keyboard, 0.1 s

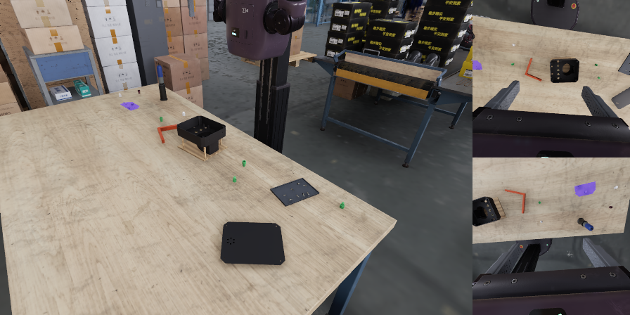R -385 96 1416, -1 100 -5, -63 3 78, 110. L -135 112 1145, -1 100 3, 67 3 -74, 110. Base. Camera 1394, 1 55 83, 100 -1 0

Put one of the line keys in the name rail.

B 3 -27 0.0
